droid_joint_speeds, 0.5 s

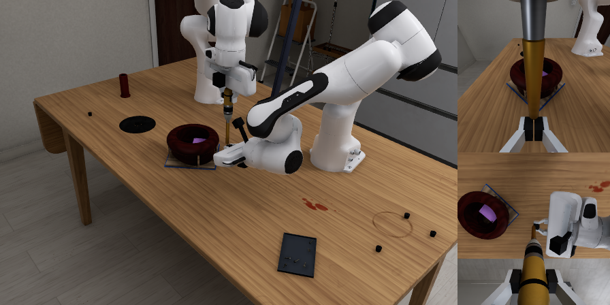R joints 44 24 15 88 -7 68 60, 438 204 317, 1 0 -100, 0 100 0, 29. L joints -80 45 71 151 50 40 34, 439 217 137, 0 -96 -29, -100 0 0, 2. Camera 1236 1090 859, -57 -63 -53, -75 66 3

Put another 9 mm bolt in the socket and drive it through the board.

[0.00, 0.00, 0.00, 0.01, 0.00, -0.02, 0.00, 1.00, 0.00, 0.00, 0.00, 0.00, 0.00, 0.00, 0.00, 1.00]
